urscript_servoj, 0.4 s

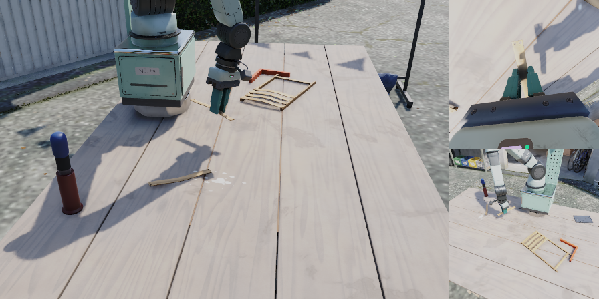R joints 56 43 27 137 -74 31 -107, 227 -222 100, -19 -10 -98, -55 -81 20, 18. Camera 402 -1425 634, -11 87 -48, 99 13 0
servoj([0.9841, 0.7576, 0.4789, 2.3905, -1.2953, 0.5407, -1.8599])
rq_move(207)

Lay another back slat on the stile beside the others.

servoj([0.7747, 0.7998, 0.6027, 2.3156, -1.1401, 0.6491, -1.7671])
rq_move(217)
